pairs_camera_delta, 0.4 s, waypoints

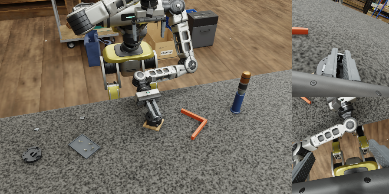R 12 -261 1083, 0 77 64, -97 16 -19, 110. L 44 77 1112, 37 78 -50, -91 19 -37, 13. Base. Camera 842, 1 -77 -64

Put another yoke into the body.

R: position x=+0 y=+0 z=+0 | L: position x=+3 y=+1 z=+1 rotation rx=-0.6 ry=+0.4 rz=-0.2 grip=-13 | base forward=+0 left=+0 turn_left=+0.0
